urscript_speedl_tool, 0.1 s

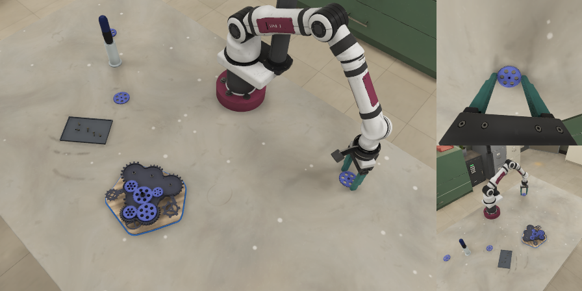R 390 1012 583, 0 100 0, -20 0 98, 55. Camera 1024, 0 82 57, 100 0 0

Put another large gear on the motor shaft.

speedl(in_tool([-0.001, 0.000, -0.015, 0.00, 0.00, 0.00]), a=5)
rq_move(91)
